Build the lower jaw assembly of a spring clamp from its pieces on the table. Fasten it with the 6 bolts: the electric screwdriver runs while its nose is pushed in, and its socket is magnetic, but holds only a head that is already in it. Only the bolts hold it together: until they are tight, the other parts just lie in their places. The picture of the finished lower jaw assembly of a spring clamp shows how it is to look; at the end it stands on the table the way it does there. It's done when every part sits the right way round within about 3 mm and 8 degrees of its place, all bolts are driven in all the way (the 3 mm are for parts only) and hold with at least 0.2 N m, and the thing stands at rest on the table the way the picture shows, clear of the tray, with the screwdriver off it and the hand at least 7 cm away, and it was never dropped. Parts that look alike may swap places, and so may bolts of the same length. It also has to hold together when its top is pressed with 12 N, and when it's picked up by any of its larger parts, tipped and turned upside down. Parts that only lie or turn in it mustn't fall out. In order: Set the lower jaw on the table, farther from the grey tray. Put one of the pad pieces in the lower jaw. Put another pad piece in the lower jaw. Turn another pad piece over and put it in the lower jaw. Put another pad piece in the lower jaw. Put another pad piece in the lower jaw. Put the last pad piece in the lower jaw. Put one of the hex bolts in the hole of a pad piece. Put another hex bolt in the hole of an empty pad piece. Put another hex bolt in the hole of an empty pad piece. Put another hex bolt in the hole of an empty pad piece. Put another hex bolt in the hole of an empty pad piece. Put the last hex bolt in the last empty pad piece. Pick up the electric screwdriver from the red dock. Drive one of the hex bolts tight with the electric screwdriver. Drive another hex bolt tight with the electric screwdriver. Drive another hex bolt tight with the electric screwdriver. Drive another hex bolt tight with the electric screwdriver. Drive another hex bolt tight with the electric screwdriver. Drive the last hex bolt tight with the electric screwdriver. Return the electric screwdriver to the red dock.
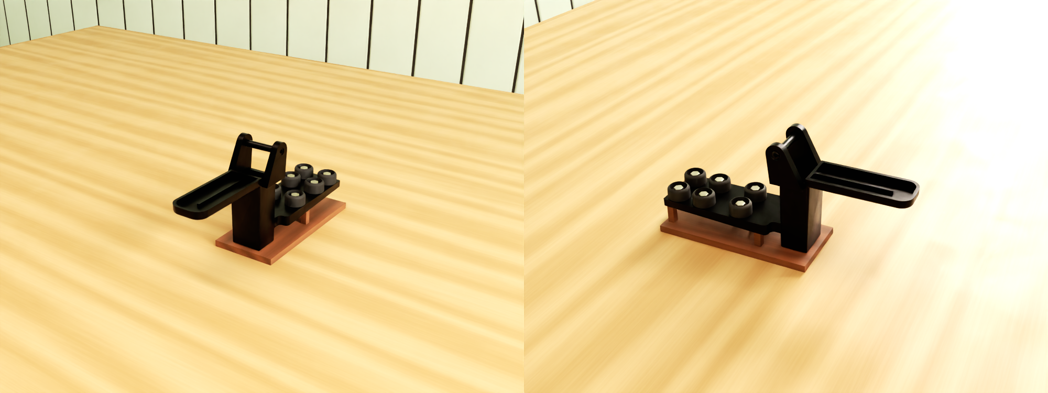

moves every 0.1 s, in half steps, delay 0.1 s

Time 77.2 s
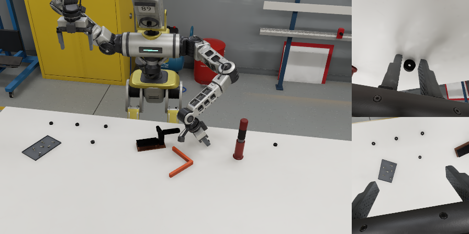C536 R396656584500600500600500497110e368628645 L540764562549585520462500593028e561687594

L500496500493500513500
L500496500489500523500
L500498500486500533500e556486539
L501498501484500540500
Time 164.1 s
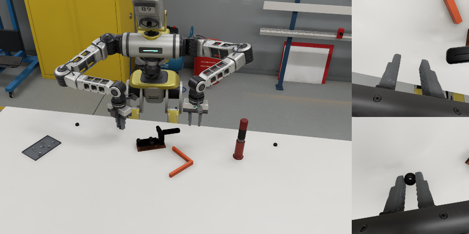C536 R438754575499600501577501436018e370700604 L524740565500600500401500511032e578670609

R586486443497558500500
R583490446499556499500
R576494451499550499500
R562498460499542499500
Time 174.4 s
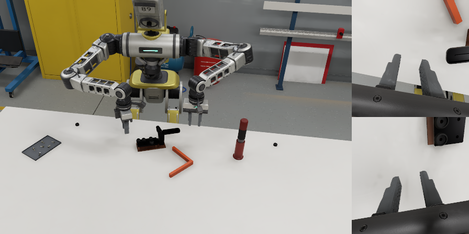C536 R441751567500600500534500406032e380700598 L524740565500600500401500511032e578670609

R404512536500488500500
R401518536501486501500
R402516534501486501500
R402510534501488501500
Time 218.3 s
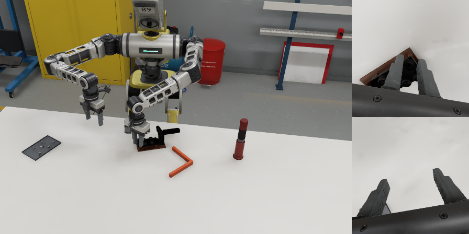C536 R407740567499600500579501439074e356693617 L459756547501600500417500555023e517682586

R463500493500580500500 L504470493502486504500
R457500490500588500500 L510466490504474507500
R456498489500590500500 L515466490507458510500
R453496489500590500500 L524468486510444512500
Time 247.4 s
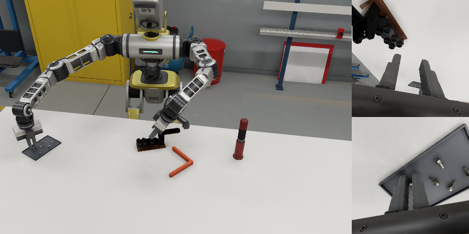C536 R339764546500600500583500555008e359700615 L478731534454587520460500408032e537679586

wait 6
R500496500
R501490501
R506482503499494499500
R517476502500484494500
R534474502501470490500
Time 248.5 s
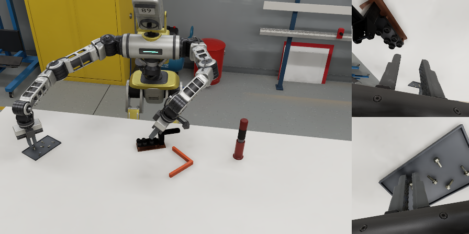C536 R339762547501600500582500557008e358699616 L478731534454587520460500408032e537679586

R554476504498454484500
R569482505497440480500
R582490506495428476500
R589494504491424472500
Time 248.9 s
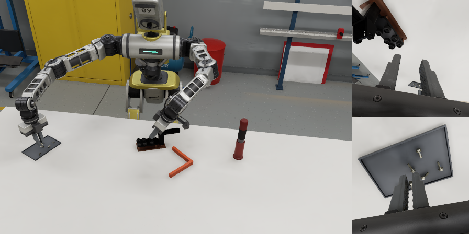C536 R350757547511599500558493581008e356698618 L478731534454587520460500408032e537679586

R585492506486424474500
R587490507482424472500
R592488507481424471500
R592490504475426471500
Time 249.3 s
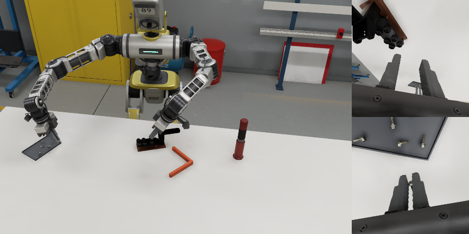C536 R370755548530595503502497600008e356701619 L478731534454587520460500408032e537679586

R589492501472428471500
R586492501469430471500
R585490500465432470500
R584492501461434469500
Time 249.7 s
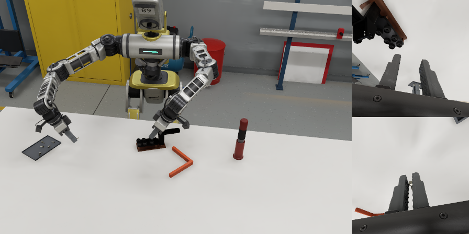C536 R390753549548587506450522584008e358704617 L478731534454587520460500408032e537679586

R584492504458436469500
R585492506455438469500
R585494509454440468500
R588496508451442468500
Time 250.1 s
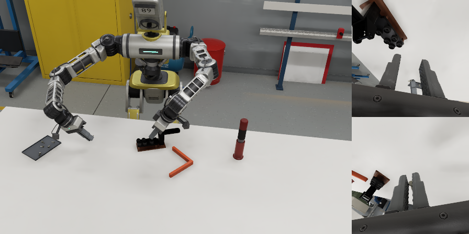C536 R409751549564576508428557539008e361709616 L478731534454587520460500408032e537679586

R588496506448446468500
R589494504445450468500
R592492504444452466500
R592490504439454465500
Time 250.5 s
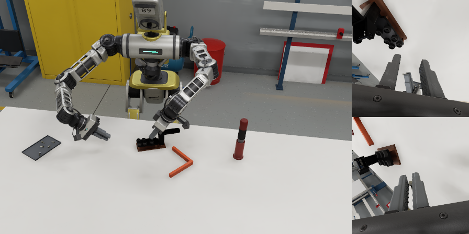C536 R429750551578562510440578482008e366717614 L478731534454587520460500408032e537679586

R586488504437458465500
R572490505445466471500
R554492504458476477500
R544496503464482480500
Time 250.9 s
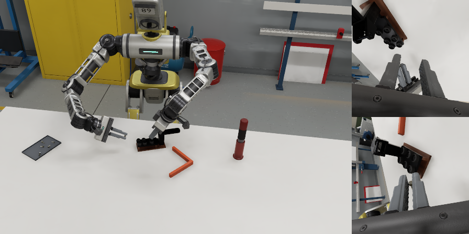C536 R447747551588546512473569433008e374724612 L478731534454587520460500408032e537679586

R541496503465484481500
R543498504467484483500
R541496503467486483500
R541496503467486483500
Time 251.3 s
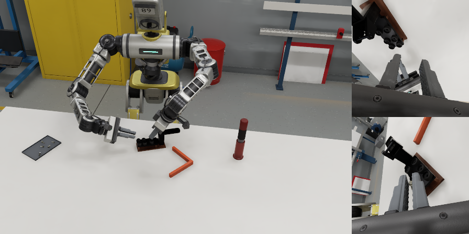C536 R457747552592537513492551414008e380729612 L478731534454587520460500408032e537679586

R542496501465486481500
R550496500461488480500
R557502501455486477500
R550510503458488480500
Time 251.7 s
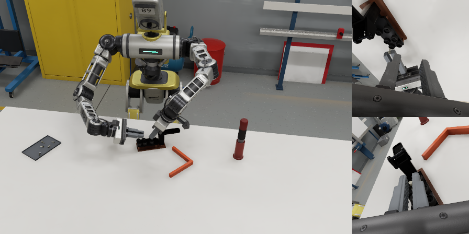C536 R467745552595527514507525403008e387733611 L478731534454587520460500408032e537679586

R535512503470492485500
R517516502484496491500
R504520501
R500518500
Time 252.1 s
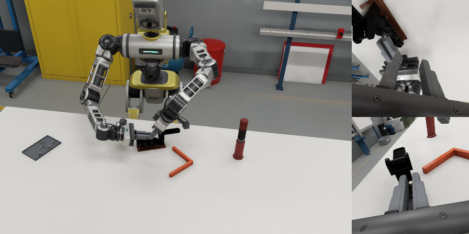C536 R475748553597519515515501401008e394736611 L478731534454587520460500408032e537679586

R501512499
R501506499499500501500
hold
hold
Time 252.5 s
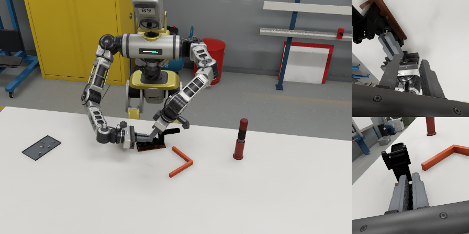C536 R476751552597519515515500401008e395737611 L478731534454587520460500408032e537679586

hold
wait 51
R500502500501500499500
R501504499501500496500
R501504499
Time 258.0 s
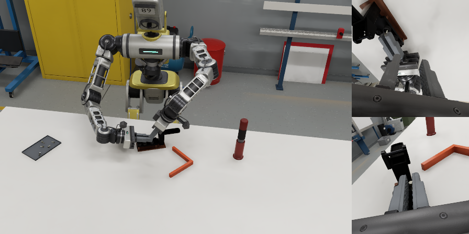C536 R475751552597518515515500401008e395737611 L478731534454587520460500408032e537679586

R500504500
R500502503
hold
hold
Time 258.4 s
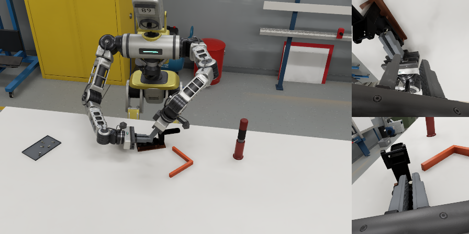C536 R476752553597517515515500401008e396737611 L478731534454587520460500408032e537679586

R499500501
R499500499
R498500496
R501498496
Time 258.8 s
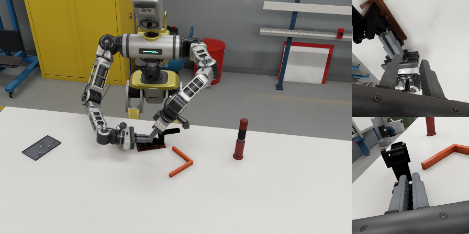C536 R475752552597517515515500401008e396737611 L478731534454587520460500408032e537679586

R503498497
R504500498
hold
R504500501
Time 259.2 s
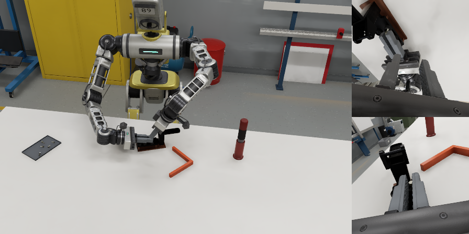C536 R476752552597517515515500401008e396737611 L478731534454587520460500408032e537679586

R504500504
R500500506
R496500504
hold
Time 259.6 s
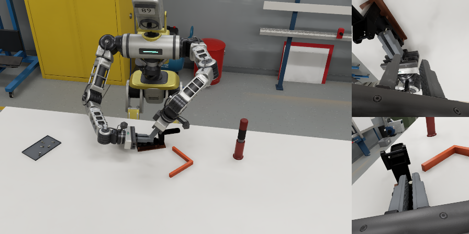C536 R476752553597517515515500401008e396737611 L478731534454587520460500408032e537679586

R499500499
R500502497
R500504497
hold
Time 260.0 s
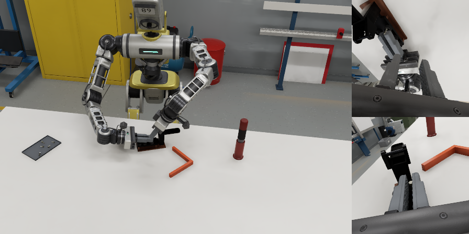C536 R476752553597517515515500401008e396737611 L478731534454587520460500408032e537679586

R500506497500500500500
hold
R501508499
hold
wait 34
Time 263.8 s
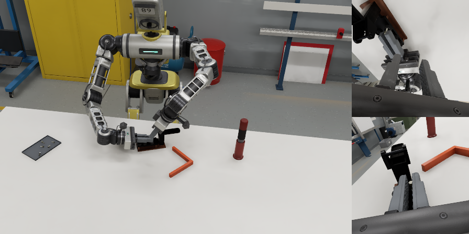C536 R476752552597516515516500401008e397737611 L478731534454587520460500408032e537679586

hold
hold
hold
hold
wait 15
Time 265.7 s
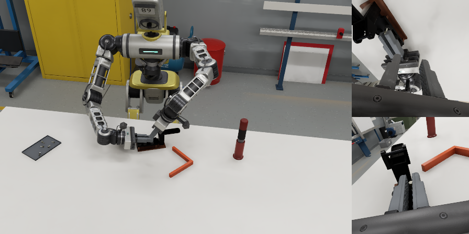C536 R476752552597516515516500401008e397737611 L478731534454587520460500408032e537679586

hold
hold
hold
hold
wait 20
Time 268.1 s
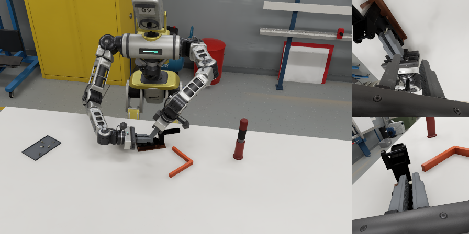C536 R476752552597516515516500401008e397737611 L478731534454587520460500408032e537679586

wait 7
R500506500
R497502500
R497498500500500503500
hold
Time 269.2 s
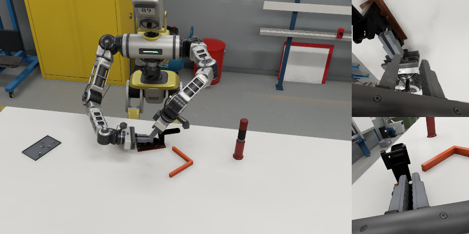C536 R476752552597517515515500401008e396737611 L478731534454587520460500408032e537679586

R500502500
R500504497
hold
R500504497
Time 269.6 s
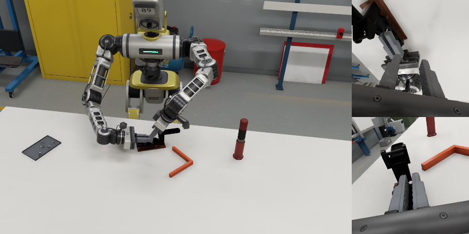C536 R476752552597517515516500401008e396737611 L478731534454587520460500408032e537679586

R501502499
R503502500
R504502501
R504502504
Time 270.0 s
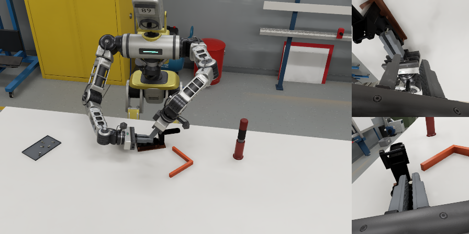C536 R476752552597517515515500401008e397737611 L478731534454587520460500408032e537679586

R503502506
R500502506
R499504504
R496502502
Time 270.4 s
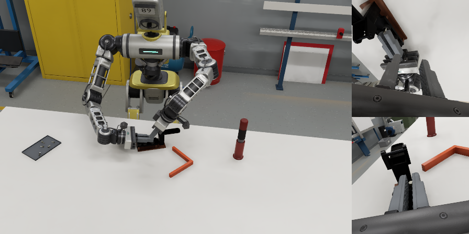C536 R476752553597517515515500401008e396737611 L478731534454587520460500408032e537679586

R494502500
R494502500
hold
R499498499
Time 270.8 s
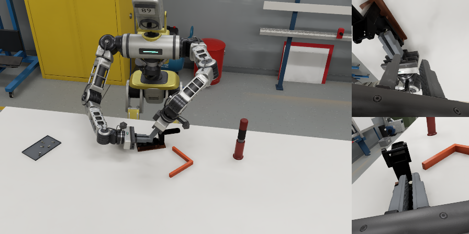C536 R475752553597518515515500401008e396737612 L478731534454587520460500408032e537679586

R498498496
hold
R501500496
R503502497
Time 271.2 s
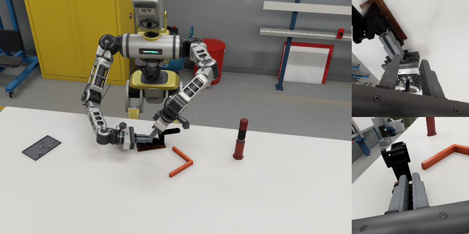C536 R475752552597517515516500401008e396737611 L478731534454587520460500408032e537679586

R504502501
hold
hold
R500502500
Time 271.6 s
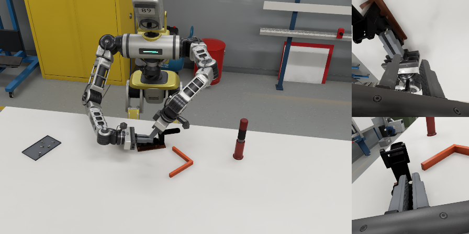C536 R476752552597517515516500401008e396737611 L478731534454587520460500408032e537679586

hold
R499502501
R499502501
R500502500
